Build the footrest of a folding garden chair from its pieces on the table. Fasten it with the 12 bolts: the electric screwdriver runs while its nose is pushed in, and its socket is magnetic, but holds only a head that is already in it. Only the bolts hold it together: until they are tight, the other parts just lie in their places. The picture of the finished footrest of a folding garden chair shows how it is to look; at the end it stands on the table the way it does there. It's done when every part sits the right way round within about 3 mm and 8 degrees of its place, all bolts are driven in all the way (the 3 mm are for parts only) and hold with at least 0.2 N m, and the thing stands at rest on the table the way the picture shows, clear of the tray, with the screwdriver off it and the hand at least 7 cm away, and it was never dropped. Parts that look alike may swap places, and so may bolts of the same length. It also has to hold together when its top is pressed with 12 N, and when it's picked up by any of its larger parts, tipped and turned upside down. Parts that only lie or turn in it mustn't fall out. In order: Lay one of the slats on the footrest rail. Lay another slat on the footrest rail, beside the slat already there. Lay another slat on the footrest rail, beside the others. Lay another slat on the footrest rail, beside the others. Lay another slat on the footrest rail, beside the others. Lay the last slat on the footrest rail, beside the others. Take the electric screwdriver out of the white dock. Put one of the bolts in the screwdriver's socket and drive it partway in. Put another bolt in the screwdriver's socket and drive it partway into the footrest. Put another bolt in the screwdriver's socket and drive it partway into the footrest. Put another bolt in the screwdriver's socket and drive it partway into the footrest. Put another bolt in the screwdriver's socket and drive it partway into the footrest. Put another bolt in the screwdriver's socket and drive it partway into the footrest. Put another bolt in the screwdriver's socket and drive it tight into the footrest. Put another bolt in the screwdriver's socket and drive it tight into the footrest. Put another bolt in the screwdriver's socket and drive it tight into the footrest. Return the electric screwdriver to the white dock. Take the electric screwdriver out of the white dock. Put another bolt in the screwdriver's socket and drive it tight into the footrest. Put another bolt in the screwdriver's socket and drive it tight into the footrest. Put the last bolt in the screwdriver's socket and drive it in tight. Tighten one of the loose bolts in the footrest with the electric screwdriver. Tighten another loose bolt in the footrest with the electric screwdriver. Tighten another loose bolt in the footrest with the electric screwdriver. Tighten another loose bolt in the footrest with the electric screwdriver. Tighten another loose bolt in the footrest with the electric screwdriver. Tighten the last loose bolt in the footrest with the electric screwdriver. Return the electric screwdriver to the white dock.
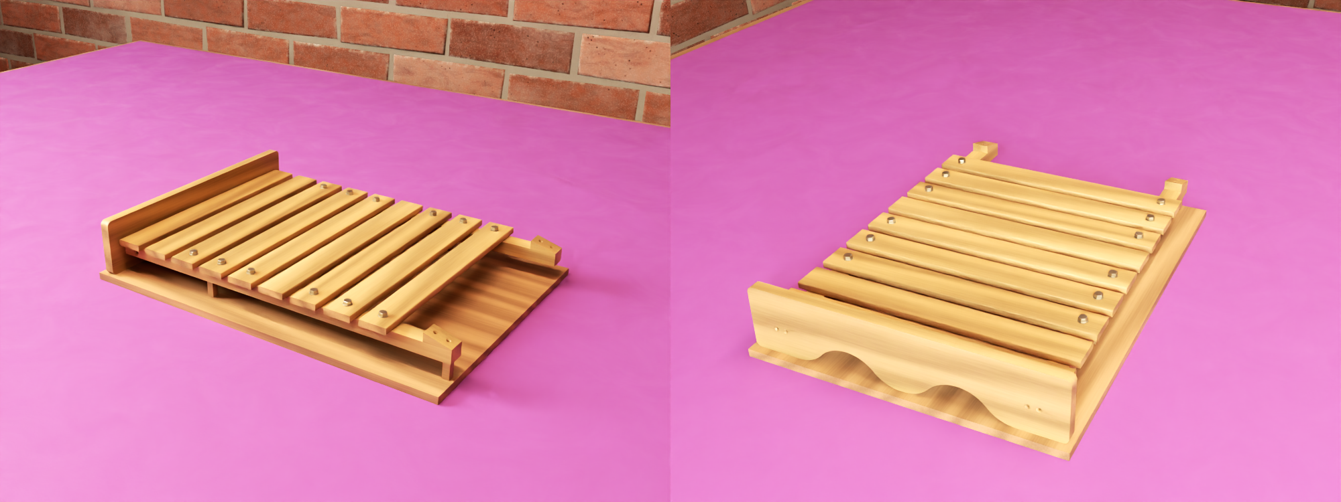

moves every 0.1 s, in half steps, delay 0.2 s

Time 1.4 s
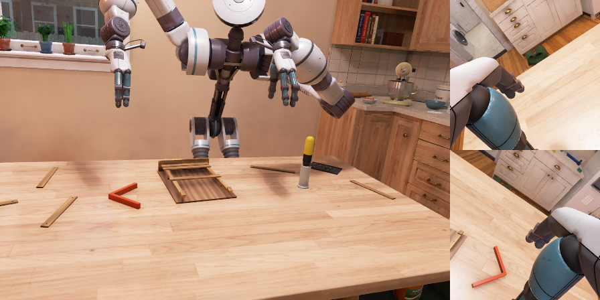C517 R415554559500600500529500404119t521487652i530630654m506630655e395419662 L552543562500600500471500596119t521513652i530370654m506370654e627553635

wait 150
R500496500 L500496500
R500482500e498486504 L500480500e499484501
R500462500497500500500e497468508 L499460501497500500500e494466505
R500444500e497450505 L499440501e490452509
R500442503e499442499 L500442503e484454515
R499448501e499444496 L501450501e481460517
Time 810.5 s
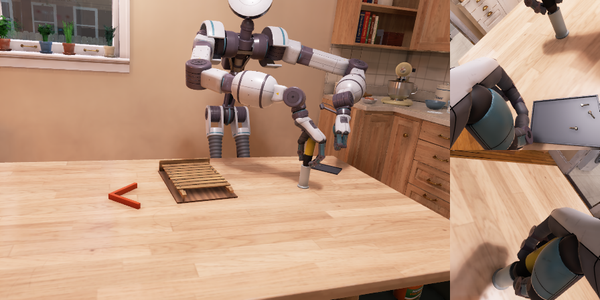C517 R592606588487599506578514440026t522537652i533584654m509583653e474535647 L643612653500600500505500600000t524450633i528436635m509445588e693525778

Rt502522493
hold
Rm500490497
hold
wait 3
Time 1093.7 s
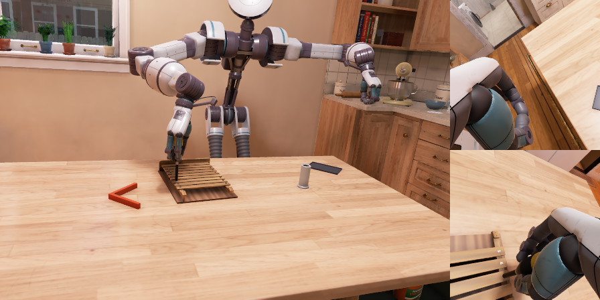C517 R466601557496599516469514406020t522539652i534579654m509581654e407528666 L680559683500600500471500596000t524450633i528436635m509446588e692501821

R500508500
Rt500522492
hold
hold
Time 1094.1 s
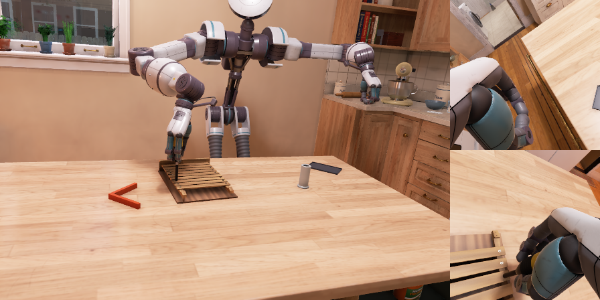C517 R466601557496599516469514406020t522539652i534579654m509581654e407528666 L680559683500600500471500596000t524450633i528436635m509446588e692501821

R500508500
hold
hold
hold
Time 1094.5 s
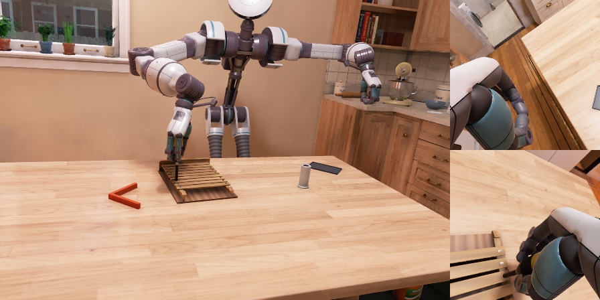C517 R466601557496599516469514406020t522539652i534579654m509581654e407528666 L680559683500600500471500596000t524450633i528436635m509446588e692501821

R500508500
hold
hold
R500508500
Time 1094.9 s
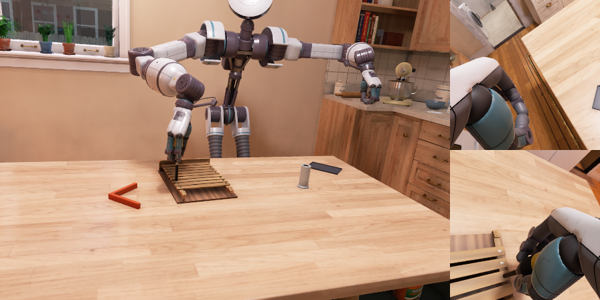C517 R466601557496599516469514406020t522539652i534579654m509581654e407528666 L680559683500600500471500596000t524450633i528436635m509446588e692501821

hold
hold
R500508500
hold
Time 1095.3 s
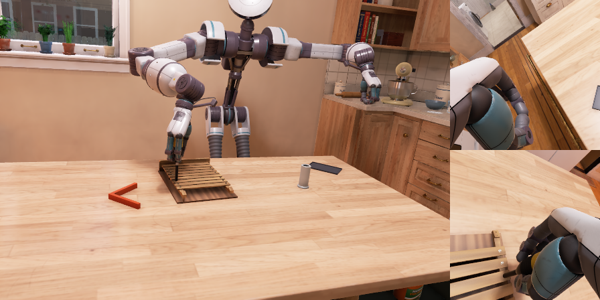C517 R466602557496599516469514406020t522539652i534579654m509581654e407528666 L680559683500600500471500596000t524450633i528436635m509446588e692501821

hold
hold
Rt501522493
hold
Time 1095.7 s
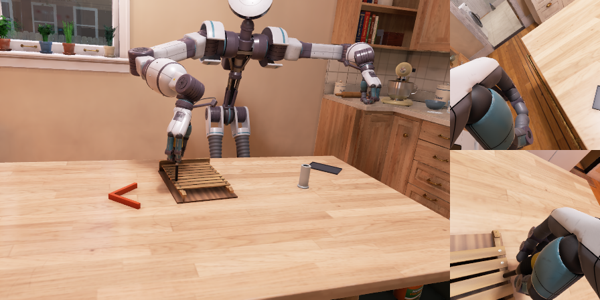C517 R466602557496599516469514406020t522539652i534579654m509581654e407528666 L680559683500600500471500596000t524450633i528436635m509446588e692501821

R500508500
Rt505523492i499495499
Rt510524492i499497499
Rt513524492
